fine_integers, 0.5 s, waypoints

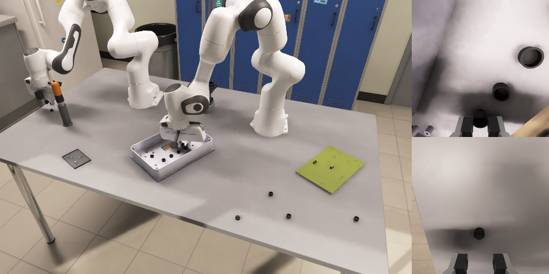R 316 -771 55, 1 0 -100, 0 100 0, 27. L 369 50 34, 0 14 -99, 5 -99 -14, 16. Camera 1345 541 880, -75 -30 -59, -37 93 -1
31564,-77058,5500,49,31339,43,2741,36925,5041,3419,-30011,-830,14,1567

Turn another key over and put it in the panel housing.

31548,-77040,5527,92,31438,60,2741,36976,4766,3217,-30014,-832,14,0
